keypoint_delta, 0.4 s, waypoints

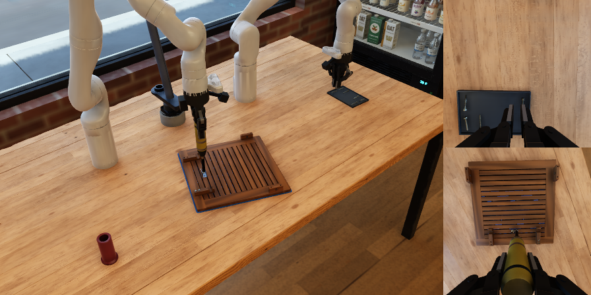R -99 803 1154, 2 100 -1, 24 -1 -97, 33. L 443 949 1671, -4 100 -1, -57 -2 82, 11. Camera 1770, -2 61 80, 100 4 0

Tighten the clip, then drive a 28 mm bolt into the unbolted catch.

R500499499504500491499501510 L502520507508500506508500506
